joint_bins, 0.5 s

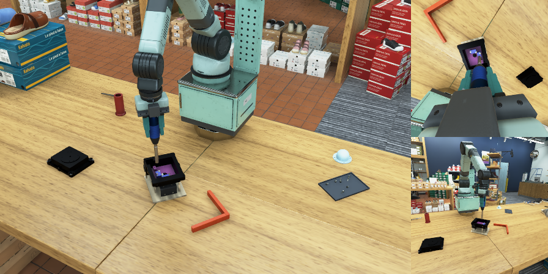R joints 8 28 17 110 -11 44 -30, 447 6 250, 0 0 -100, 70 -71 0, 33. Camera 1320 670 973, -72 -40 -57, -48 88 0

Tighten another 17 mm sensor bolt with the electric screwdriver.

125 143 123 131 122 110 131 3
